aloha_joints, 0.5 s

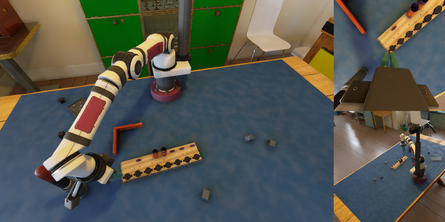R joints 30 71 35 -31 107 156, 452 -244 80, -18 15 -97, 65 76 0, 6. Camera 654 -95 614, -63 9 -77, 18 98 -3
[0.516, 1.232, 0.609, -0.550, 1.865, 2.731, 0.07]

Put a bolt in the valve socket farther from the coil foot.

[0.518, 1.297, 0.603, -0.500, 1.778, 2.763, 0.00]
